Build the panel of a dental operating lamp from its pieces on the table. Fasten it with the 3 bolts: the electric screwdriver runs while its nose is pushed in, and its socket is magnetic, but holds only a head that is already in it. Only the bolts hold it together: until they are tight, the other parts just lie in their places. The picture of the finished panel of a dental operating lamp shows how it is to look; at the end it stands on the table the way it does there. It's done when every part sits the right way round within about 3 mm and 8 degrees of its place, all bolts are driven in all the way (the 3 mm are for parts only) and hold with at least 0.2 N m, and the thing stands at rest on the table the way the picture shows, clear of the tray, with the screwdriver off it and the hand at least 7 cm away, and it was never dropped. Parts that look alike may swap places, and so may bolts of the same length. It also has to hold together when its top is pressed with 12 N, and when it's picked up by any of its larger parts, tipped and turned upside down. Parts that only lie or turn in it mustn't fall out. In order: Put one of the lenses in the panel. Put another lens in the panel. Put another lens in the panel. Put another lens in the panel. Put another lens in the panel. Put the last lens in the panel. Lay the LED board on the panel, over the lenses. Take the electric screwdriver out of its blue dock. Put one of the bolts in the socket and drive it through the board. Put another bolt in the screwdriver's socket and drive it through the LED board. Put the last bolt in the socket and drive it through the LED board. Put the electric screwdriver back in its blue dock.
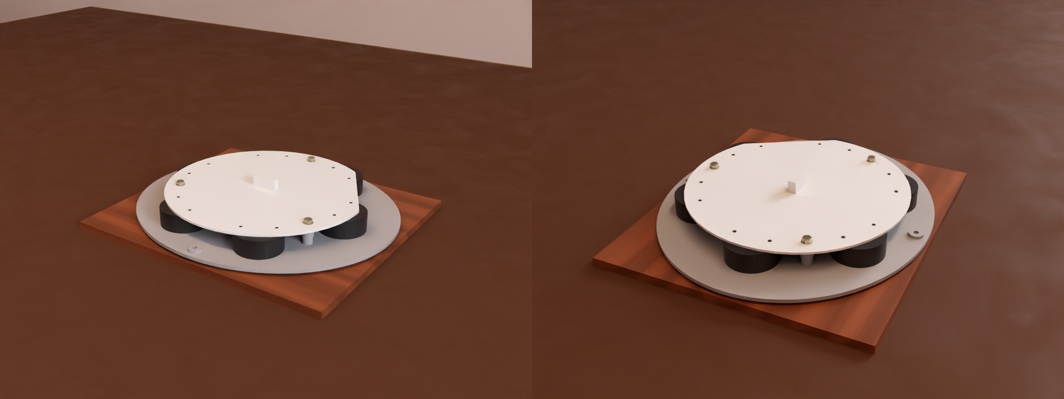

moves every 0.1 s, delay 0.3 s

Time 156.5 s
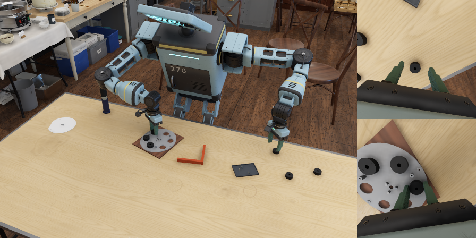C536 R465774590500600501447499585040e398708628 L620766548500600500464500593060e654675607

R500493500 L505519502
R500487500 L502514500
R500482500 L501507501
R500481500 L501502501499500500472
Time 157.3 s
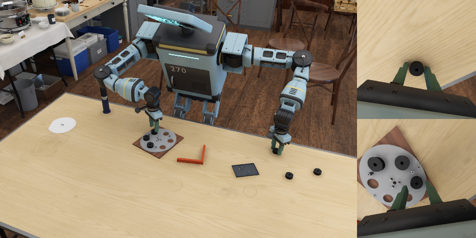C536 R465767590500600500447500585045e398705627 L625776550500600500463500593035e654676606

hold
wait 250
R496500500500501500500 L500496500
R489500501500502500503 L500489500
R478499504500505500500 L494480500500501500500
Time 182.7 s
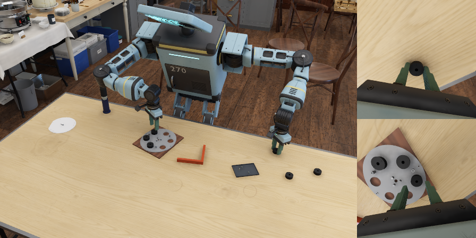C536 R465765590500600501447499585045e398704626 L625776550500600499463501593034e654676606

R467499506500508500495 L485472501
R458499507500510500500e475489531 L472475501500501500500
R453499507500510500496 L459487502500502501500
R451499506500511500500 L451497502501503501500
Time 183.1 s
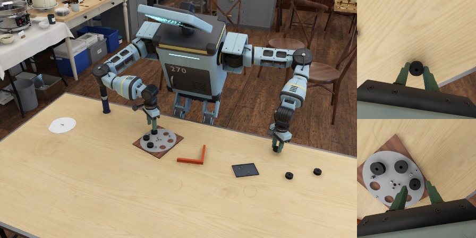C536 R460765591500600501450499587048e394703630 L624772550500600499464501593034e654674608

R451500507500511500500 L450500503501502501500
R451500507500511500500 L449499503500502502500
R452500506500511500497 L450499504499502502500
R451499506500512500507 L450500504500502501500
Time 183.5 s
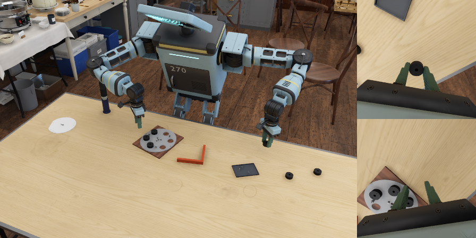C536 R440764594500600500465500594042e384699645 L608765551499600500466500594034e653676604

R451499506500512500500 L450500503500503501500
R451500507500511500500 L449499502e478515465
R451501508500511500500 L448498502500502501500
R451501509500511501500 L448498502500503501500
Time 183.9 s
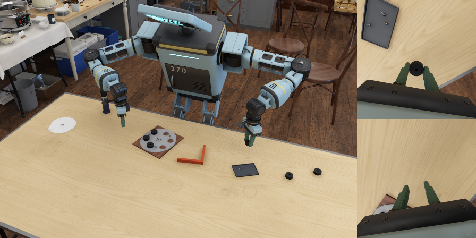C536 R419764598500600500481500598039e378695661 L585764553497600499469500595034e648682592

R451501510501511500497 L449501503500502501500
R451500508500511500500 L449500502499502502500e464514466
R451501507500511500500e498494513 L450500502499502502500
R451501507500511501500 L449499502500502501500
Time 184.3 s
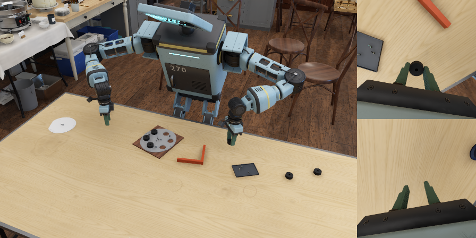C536 R397764602500600500498500600039e376691673 L562764555496600500473499596034e636689576

R451499506500511501497 L448499502500502501500
R453501507500511500500 L449501502500503501500
R452500506500512500500 L451501502499503501500
R451500507500512501500 L450500502499502502500
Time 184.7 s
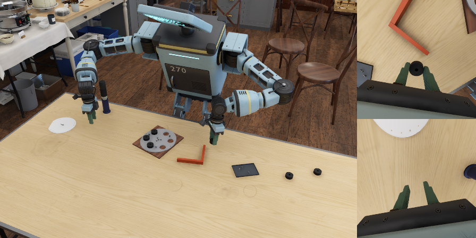C536 R375764605500600500516500599036e375689679 L540764556494600499475499597034e619696562

R451500507500511501497 L448499501499502502500e451505486
R452501508500512500500 L448499501500502501500
R455502508500513500500 L449499501500502501500
R461506507500511501500 L451500501499503502500
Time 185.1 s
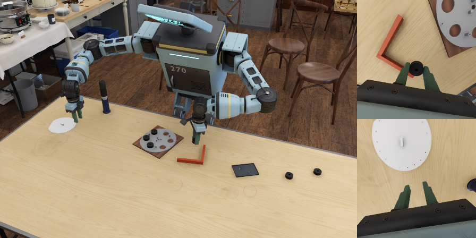C536 R354765609501600501533499594033e375689680 L517764558492600499479499598034e598701554

R470510505500508501500 L452501501499503502500
R482510503500505501500 L458503501
R492506501 L468505501499501501500
R498503500 L477508501499502501500
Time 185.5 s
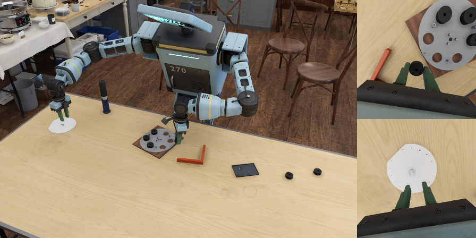C536 R334766612501600500549499587030e375691674 L495764558491600499483499599034e576703551

L483511500500501501500
L490509500
R500500500500501500500 L496506500
hold
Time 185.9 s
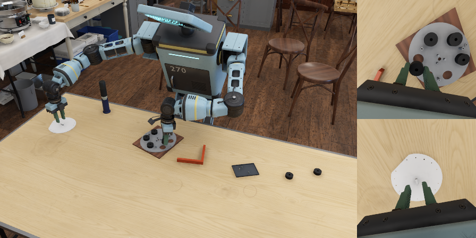C536 R329769613501600500553499585030e376693671 L479766559490599499485500599034e562705553

L500501501
hold
L500500500
hold
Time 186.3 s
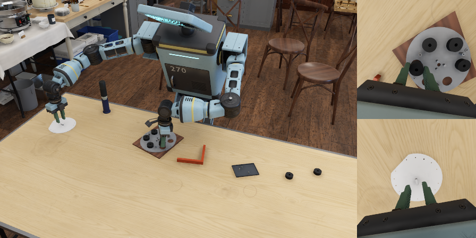C536 R329769613500600500554499584030e376693671 L477769559489599499485500599034e559707554

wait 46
L500503500
L500508501
L500510501
L500509500
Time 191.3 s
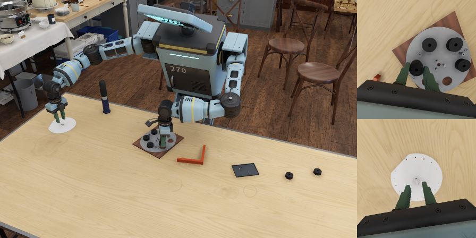C536 R329769613500600500554499584030e376693671 L477769559489599499485500599034e559707554

L500506500
L500504500
L500502500
L501501501
